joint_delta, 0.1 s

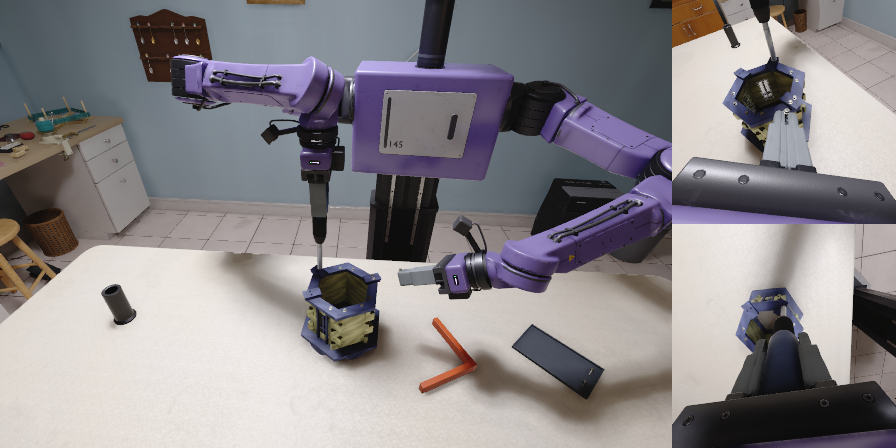R joints 114 66 80 132 70 113 115, 364 -201 307, 0 1 -100, -100 -7 0, 34. L joints 77 45 80 106 -28 -46 89, 403 -23 179, -23 -85 -47, -85 41 -33, 2. Torso joints 780. Base. Camera 889 -95 620, -82 -12 -56, -15 99 1

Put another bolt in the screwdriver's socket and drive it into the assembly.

R493502497502498491503491 L420427539420600496535501 T503 B500500500
